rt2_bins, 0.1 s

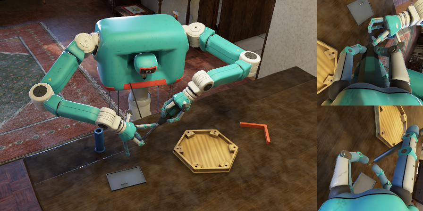R 432 -97 102, 0 71 -71, 99 9 8, 15, tips 0 -14 111, 89 0 114, 0 15 110, -88 0 115. L 432 10 216, -1 -69 -73, 36 -68 64, 26, tips 0 20 121, 20 0 122, 0 -20 122, -20 0 122. Base. Camera 1527 -386 1104, -77 25 -58, 28 96 4

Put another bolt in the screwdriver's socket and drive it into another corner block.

0 128 128 128 128 127 128 222 128 128 128 128 128 128 128 128 128 128 128 128 128 128 128 128 128 128 232 128 128 128 128 128 128 128 128 128 128 128 128 128 128 128
